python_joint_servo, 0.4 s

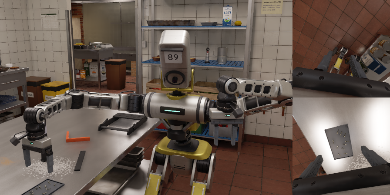R joints 104 50 -105 61 -80 91 15, 538 -412 109, 0 0 -100, -9 -100 0, 110. L joints 148 61 -121 117 -57 99 -109, 334 267 237, 0 1 -100, 35 -94 -1, 50. Torso joints 269. Base. Camera 1373 391 653, -90 -37 -24, -38 93 -1
right.servo_j([1.821, 0.878, -1.833, 1.062, -1.401, 1.588, 0.254])
right.gripper.move(0.110)
left.servo_j([2.585, 1.066, -2.104, 2.037, -1.003, 1.723, -1.897])
left.gripper.move(0.050)
torso.move(0.269)
base.move(0.000, 0.000, 0.000)

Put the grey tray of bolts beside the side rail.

right.servo_j([1.789, 0.885, -1.836, 1.079, -1.407, 1.551, 0.264])
